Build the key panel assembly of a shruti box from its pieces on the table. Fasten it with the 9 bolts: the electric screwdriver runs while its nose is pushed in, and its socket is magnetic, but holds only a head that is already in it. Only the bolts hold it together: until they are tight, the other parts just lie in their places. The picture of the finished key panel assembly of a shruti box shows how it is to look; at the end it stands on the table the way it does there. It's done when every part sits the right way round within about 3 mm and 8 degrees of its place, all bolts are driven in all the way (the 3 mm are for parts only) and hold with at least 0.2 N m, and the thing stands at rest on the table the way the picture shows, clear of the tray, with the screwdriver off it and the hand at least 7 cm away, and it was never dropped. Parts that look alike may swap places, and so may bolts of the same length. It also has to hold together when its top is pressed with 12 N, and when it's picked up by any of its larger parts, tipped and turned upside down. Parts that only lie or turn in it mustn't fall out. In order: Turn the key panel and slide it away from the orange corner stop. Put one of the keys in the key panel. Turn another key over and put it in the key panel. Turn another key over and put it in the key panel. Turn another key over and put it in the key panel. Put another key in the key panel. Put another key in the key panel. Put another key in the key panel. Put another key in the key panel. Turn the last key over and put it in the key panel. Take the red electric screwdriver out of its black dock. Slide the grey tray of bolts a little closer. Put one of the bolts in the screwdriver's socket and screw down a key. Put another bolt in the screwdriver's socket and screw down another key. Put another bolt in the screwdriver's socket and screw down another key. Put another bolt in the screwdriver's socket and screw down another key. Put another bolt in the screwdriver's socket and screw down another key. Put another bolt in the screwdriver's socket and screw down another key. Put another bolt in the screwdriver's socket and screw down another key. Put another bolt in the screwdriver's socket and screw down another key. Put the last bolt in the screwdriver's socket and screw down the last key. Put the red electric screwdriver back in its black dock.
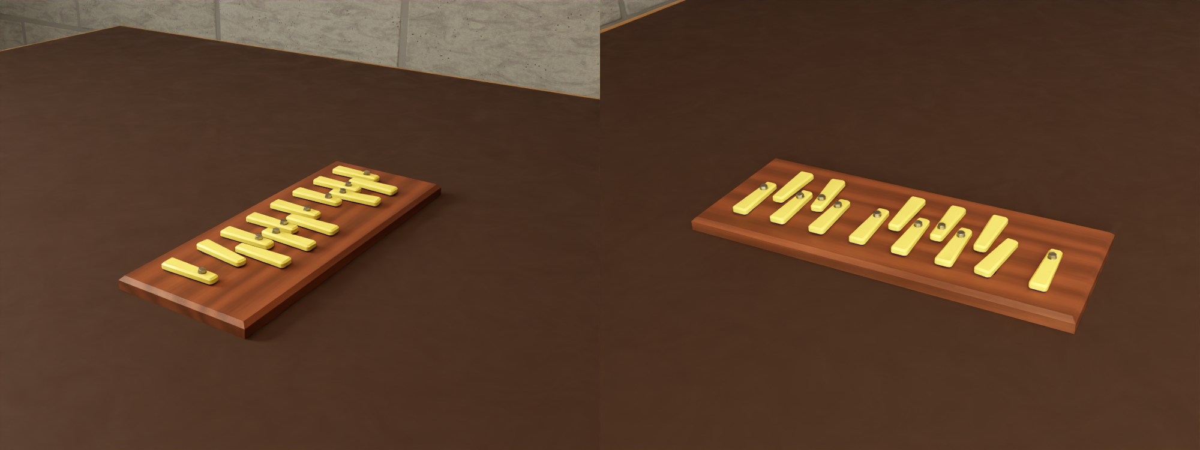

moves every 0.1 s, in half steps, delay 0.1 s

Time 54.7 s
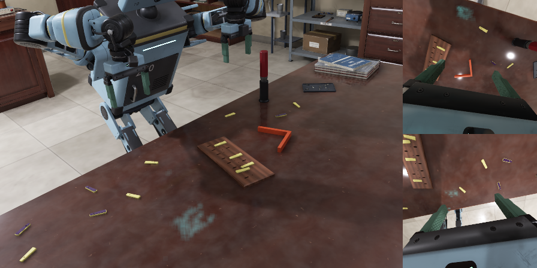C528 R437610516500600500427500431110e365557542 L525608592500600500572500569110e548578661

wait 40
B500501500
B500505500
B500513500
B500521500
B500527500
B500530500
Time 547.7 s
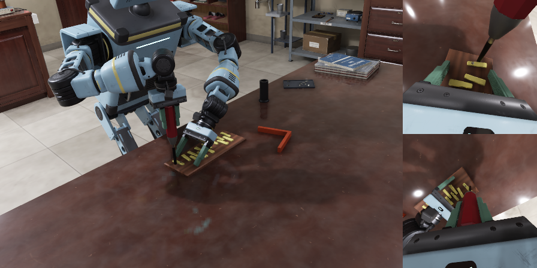C528 R464640525499600499408499460033e389599524 L471676528447563444427500569089e517608626

hold
hold
R502496501
R502494501
hold
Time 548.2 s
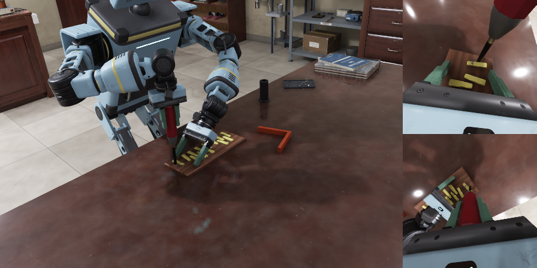C528 R464640525499600499408499460033e389599524 L471676528447563444427500569089e517608626

R500494500
R500494500
R500494500
R500494500
R500492500
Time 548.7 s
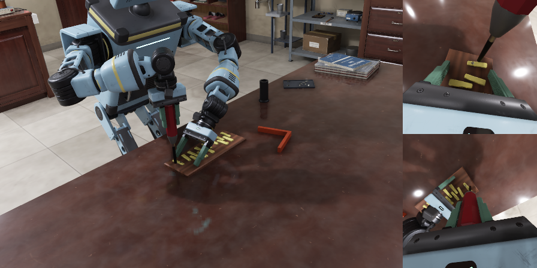C528 R464639525499600499408499460033e389598524 L471676528447563444427500569089e517608626

R499488498
R498486492
R498484484
R495486481
R495488483
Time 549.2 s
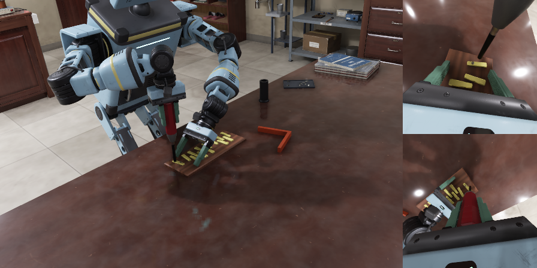C528 R464636524499600500408499460033e389597524 L471676528447563444427500569089e517608626

R497490488
hold
hold
hold
hold
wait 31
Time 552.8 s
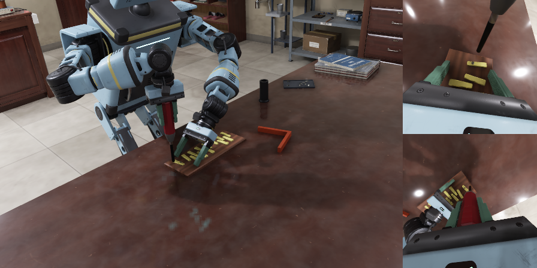C528 R463634521499600500408499460033e388596524 L471676528447563444427500569089e517608626

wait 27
L500504500
L498502501502500499496
L494496500
L489494499502502499496
L482492497
R500498500 L478496496500500500496
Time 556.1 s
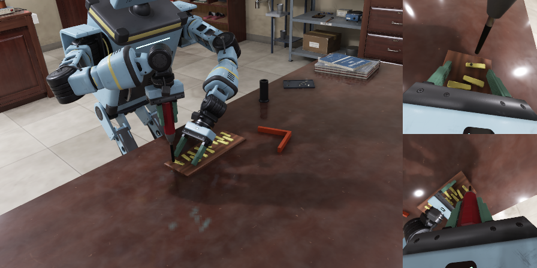C528 R463635521499600500408499460033e388596524 L470675527447564445428500569082e516607626

L476498496
L480502495500500500496
L484502496
L491504498500500500496
L496504499
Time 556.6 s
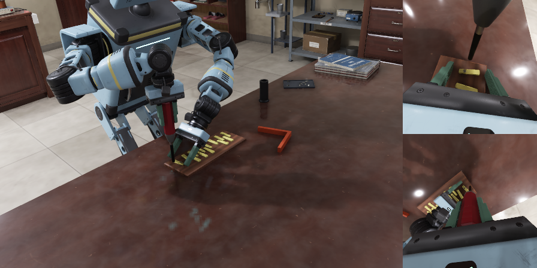C528 R463635521499600500408499460033e388596524 L465675526447564445428500569069e513606624

L498504499500500500496
hold
L500500500500500500496
hold
hold
